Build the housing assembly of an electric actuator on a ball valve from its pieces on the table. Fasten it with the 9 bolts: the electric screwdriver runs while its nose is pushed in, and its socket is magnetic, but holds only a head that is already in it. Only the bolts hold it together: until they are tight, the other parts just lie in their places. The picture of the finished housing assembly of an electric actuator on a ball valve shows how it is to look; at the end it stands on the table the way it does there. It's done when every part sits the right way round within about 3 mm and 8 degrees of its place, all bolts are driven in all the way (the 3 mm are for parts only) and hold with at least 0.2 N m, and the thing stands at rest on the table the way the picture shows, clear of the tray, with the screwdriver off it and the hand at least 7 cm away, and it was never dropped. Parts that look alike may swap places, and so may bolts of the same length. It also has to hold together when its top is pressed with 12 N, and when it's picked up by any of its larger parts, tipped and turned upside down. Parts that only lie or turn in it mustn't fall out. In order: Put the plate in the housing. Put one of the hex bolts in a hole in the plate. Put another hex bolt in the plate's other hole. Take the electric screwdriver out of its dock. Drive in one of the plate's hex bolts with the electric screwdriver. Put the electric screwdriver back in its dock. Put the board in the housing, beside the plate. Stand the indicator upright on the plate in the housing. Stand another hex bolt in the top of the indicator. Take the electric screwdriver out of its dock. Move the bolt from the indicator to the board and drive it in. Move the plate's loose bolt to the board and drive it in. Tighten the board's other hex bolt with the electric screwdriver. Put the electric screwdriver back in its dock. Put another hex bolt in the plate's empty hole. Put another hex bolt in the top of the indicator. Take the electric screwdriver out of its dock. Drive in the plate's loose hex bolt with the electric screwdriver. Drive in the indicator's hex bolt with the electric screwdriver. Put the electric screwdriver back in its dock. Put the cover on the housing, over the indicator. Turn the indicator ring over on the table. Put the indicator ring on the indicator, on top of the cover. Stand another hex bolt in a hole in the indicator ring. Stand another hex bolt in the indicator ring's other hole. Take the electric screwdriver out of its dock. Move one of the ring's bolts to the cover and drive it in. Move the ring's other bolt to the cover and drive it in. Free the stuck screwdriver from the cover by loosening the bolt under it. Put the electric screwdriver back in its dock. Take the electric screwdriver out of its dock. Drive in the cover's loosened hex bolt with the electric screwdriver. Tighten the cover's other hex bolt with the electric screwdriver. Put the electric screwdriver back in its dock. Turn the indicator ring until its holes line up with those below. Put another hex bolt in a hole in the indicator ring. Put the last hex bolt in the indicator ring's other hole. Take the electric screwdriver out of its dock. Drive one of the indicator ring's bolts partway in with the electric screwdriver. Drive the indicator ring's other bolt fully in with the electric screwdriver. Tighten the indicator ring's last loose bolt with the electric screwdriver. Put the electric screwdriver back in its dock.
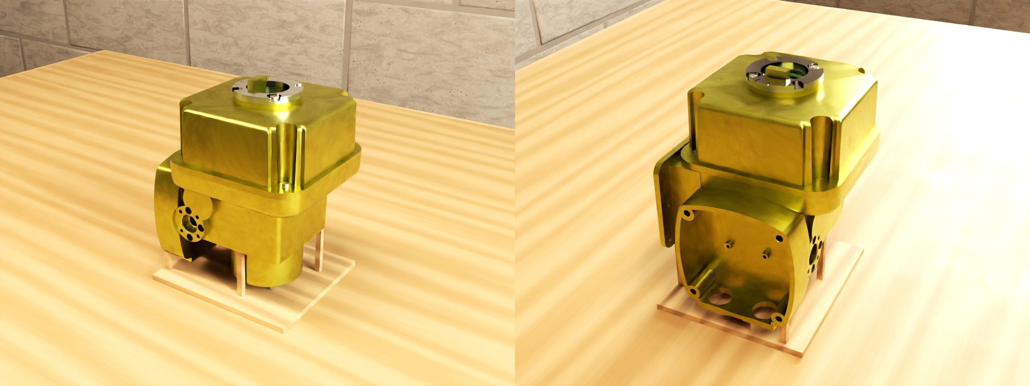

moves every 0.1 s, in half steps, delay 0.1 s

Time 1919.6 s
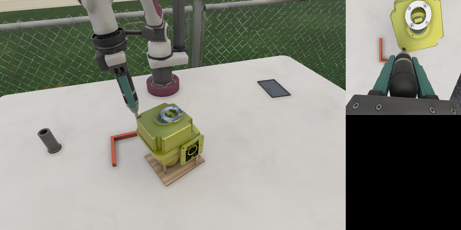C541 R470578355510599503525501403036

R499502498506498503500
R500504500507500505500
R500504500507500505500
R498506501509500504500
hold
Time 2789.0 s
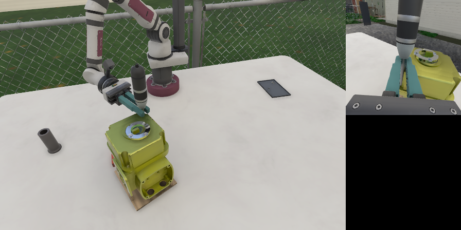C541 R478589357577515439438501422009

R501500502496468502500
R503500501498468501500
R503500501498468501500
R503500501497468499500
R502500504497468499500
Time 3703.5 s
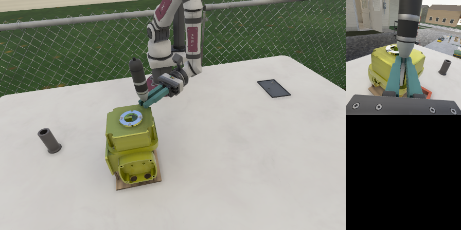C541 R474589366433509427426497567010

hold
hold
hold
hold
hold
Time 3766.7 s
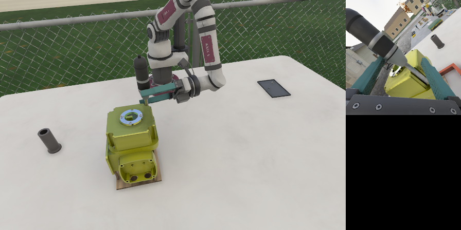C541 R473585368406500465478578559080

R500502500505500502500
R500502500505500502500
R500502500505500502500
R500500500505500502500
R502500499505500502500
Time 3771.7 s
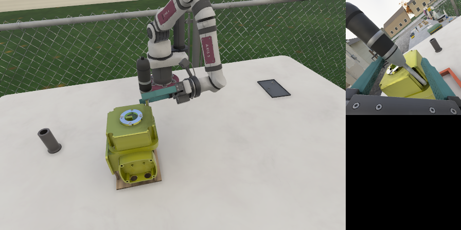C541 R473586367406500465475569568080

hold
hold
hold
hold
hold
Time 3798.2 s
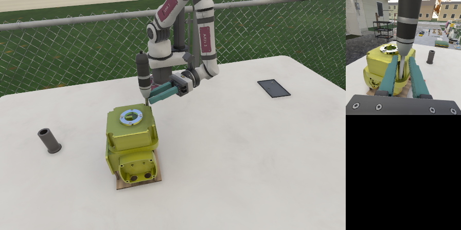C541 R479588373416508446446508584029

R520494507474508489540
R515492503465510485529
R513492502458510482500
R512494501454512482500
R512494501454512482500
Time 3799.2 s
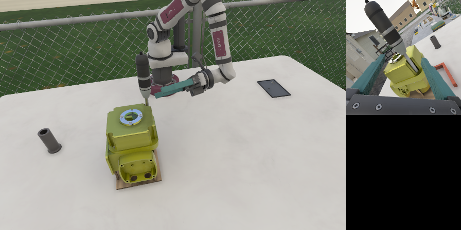C541 R486585374409501460472572564080

R502498499491502496500
hold
hold
hold
hold
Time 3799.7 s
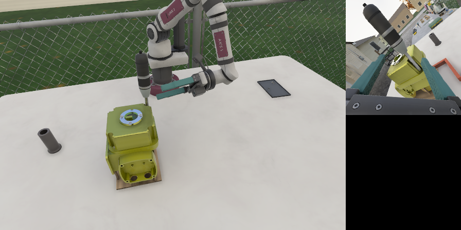C541 R487585374408501461475576560080

hold
hold
hold
R497500499
R492500498
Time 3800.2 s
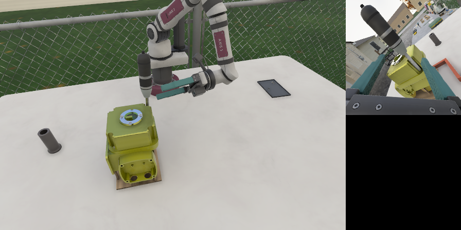C541 R487585374408501461475576560080

R483500493
R476500490
R473500487
R472500486
R470500487
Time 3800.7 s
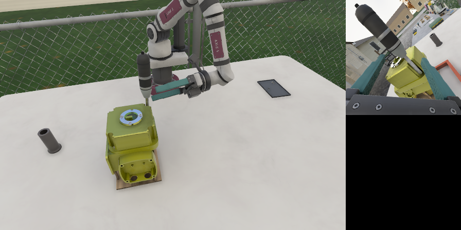C541 R481585372408501461475576560080

R470500487
R475500487
R478500489
R483500493
R489500497
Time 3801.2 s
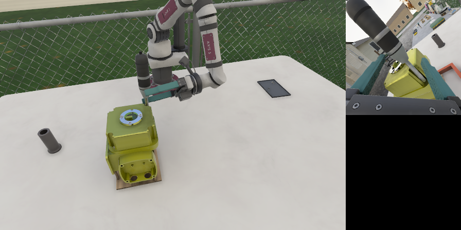C541 R474585369408501461475576560080

hold
hold
hold
hold
hold
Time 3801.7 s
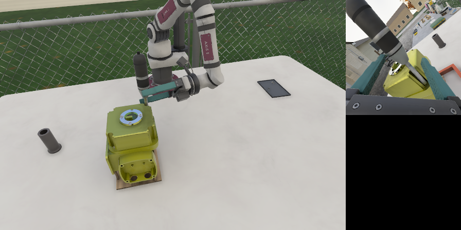C541 R473585368408501461475576560080

hold
hold
hold
hold
hold
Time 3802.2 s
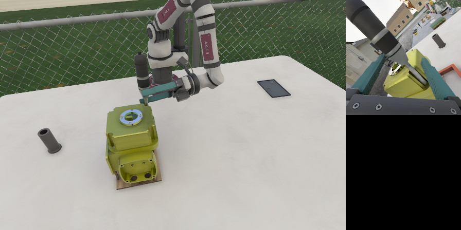C541 R473585368408501461475576560080

hold
hold
hold
hold
hold
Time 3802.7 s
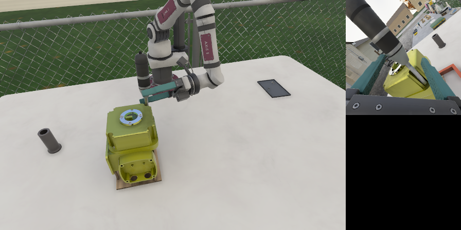C541 R473585368408501461475576560080

hold
hold
hold
hold
hold
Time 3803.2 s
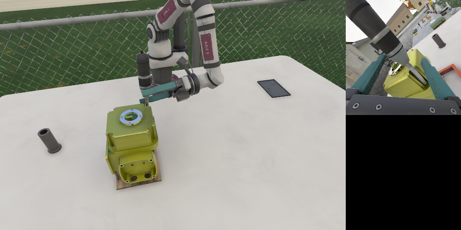C541 R473585368408501461475576560080

hold
hold
hold
hold
hold
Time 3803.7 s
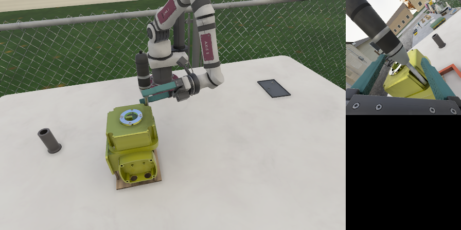C541 R473585368408501461475576560080

hold
hold
hold
hold
hold
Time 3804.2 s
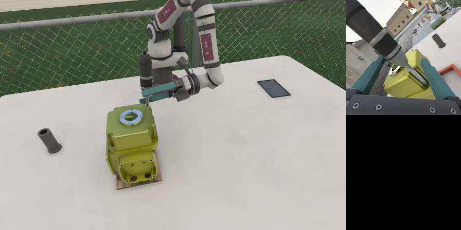C541 R473585368408501461475576560080

hold
hold
hold
hold
hold
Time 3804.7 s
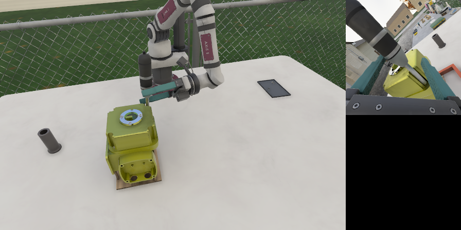C541 R473585368408501461475576560080

hold
hold
hold
hold
hold
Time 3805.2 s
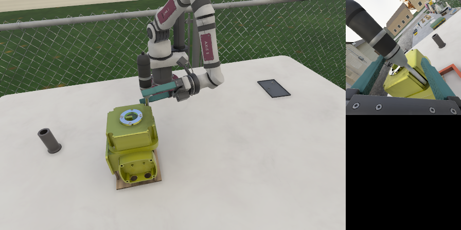C541 R473585368408501461475576560080

hold
hold
hold
hold
hold
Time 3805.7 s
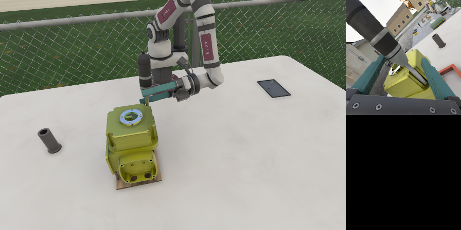C541 R473585369408501461475576560080

hold
hold
hold
hold
hold
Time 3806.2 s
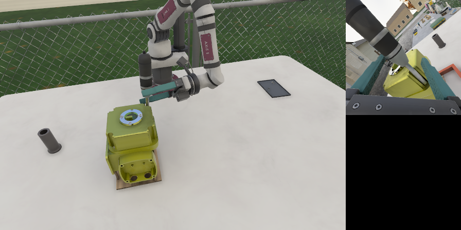C541 R473585368408501461475576560080

hold
R497500499497500499500
R497500499495502498500
R497500499494502497500
R498498501494500497500
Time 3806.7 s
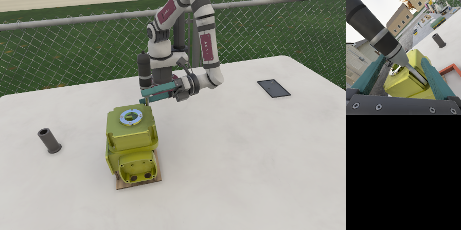C541 R473585368408500462476578558080

R498498501492500498500
R500498500
R500498500495500498500
R500498500494500497500
R500500500494500497500
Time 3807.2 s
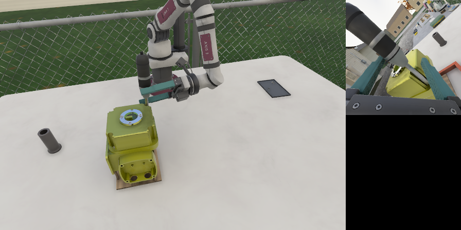C541 R473585368408500462478581554080

R500500500494500497500
R498500501494500497500
R498498501494500497500
R500498500495500498500
R500500500495500498500
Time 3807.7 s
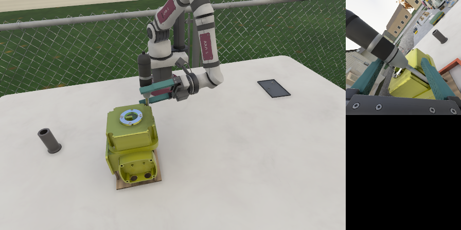C541 R473584369408501462480585549080

R500500500
R500500500497500499500
hold
R500500500
hold
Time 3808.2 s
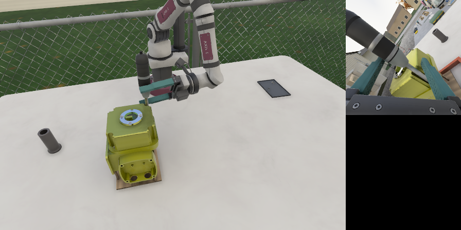C541 R473584369408500462481586547080

hold
hold
hold
hold
hold
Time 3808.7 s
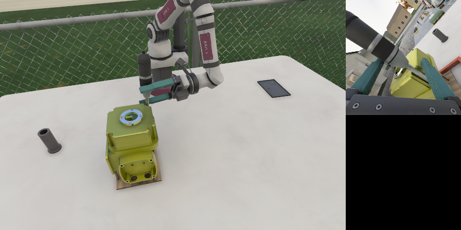C541 R473584369408500462481586547080

hold
hold
hold
R500500500497500499500
R500500500495500498500
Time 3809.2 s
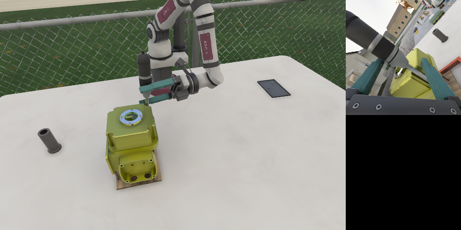C541 R473584369408500462481586547080

R499500503494500497500
hold
R500500500497500499500
hold
R500500500
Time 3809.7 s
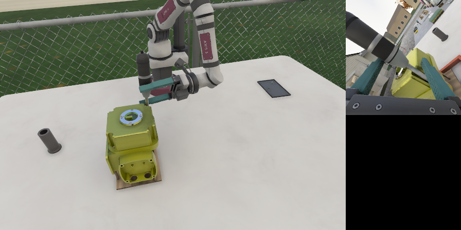C541 R473584369408500462482588544080

hold
hold
hold
hold
hold
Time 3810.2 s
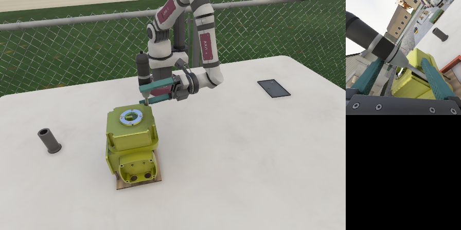C541 R473584369408500462482588544080

hold
hold
hold
hold
R500500500496500497500
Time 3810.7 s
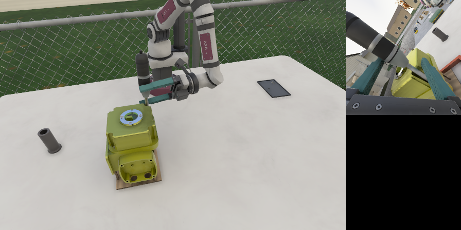C541 R473584369408500462482588544080

R501498502494500497500
R501498502494500497500
R501500502495500498500
R500500500
hold
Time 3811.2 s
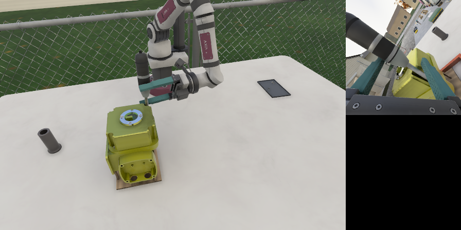C541 R473584369407500462483590541080

R500500500496498497500
hold
hold
hold
hold
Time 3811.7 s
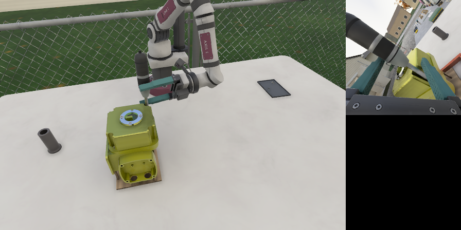C541 R473584369408500462484590540080

hold
hold
hold
hold
hold
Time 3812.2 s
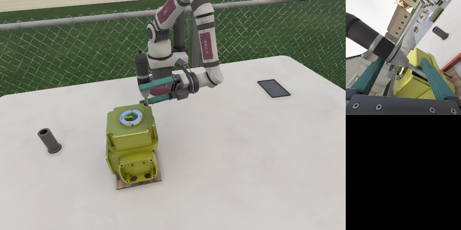C541 R473584369408500462483590540080

hold
R497500499496500497500
R497500499494500497500
R498500501
R498500501494500497500
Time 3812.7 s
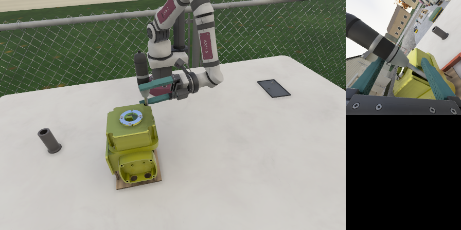C541 R472584370408500462484591539080

hold
hold
hold
hold
hold
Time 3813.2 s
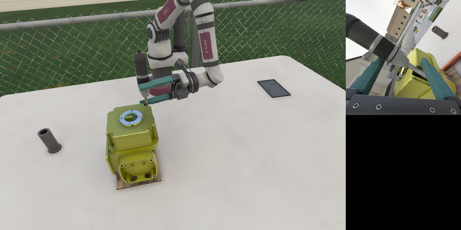C541 R472584370407501462485591538080

hold
hold
hold
hold
hold
